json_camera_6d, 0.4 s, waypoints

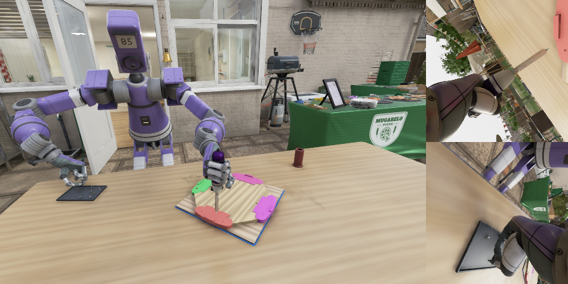R -546 182 785, 44 85 -28, 53 1 85, 0, tips 17 39 106, 20 50 107, 6 44 66, -10 42 59. L 64 96 505, 80 29 -52, 59 -34 73, 0, tips 35 -63 102, 20 -36 70, 6 -35 69, -9 -32 63. Base. Camera 464, -3 -93 -36
{"right": {"position": [-0.546, 0.182, 0.785], "rotation": [-0.724, 0.527, 0.446, 0.528, 0.007, 0.849], "gripper": 0.000, "thumb": [0.017, 0.039, 0.106], "index": [0.020, 0.050, 0.107], "middle": [0.006, 0.044, 0.066], "ring": [-0.010, 0.042, 0.059]}, "left": {"position": [0.064, 0.096, 0.505], "rotation": [-0.036, 0.897, 0.441, 0.595, -0.336, 0.730], "gripper": 0.000, "thumb": [0.035, -0.063, 0.102], "index": [0.020, -0.036, 0.070], "middle": [0.006, -0.035, 0.069], "ring": [-0.009, -0.032, 0.063]}, "base": [0.000, 0.000, 0.000]}

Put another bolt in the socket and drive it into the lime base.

{"right": {"position": [-0.546, 0.182, 0.785], "rotation": [-0.724, 0.527, 0.446, 0.528, 0.007, 0.849], "gripper": 0.000, "thumb": [0.018, 0.042, 0.105], "index": [0.020, 0.048, 0.106], "middle": [0.006, 0.044, 0.066], "ring": [-0.010, 0.041, 0.059]}, "left": {"position": [0.076, 0.111, 0.506], "rotation": [-0.014, 0.896, 0.444, 0.587, -0.352, 0.729], "gripper": 0.000, "thumb": [0.034, -0.065, 0.101], "index": [0.021, -0.044, 0.057], "middle": [0.006, -0.045, 0.057], "ring": [-0.011, -0.043, 0.053]}, "base": [0.000, 0.000, 0.000]}
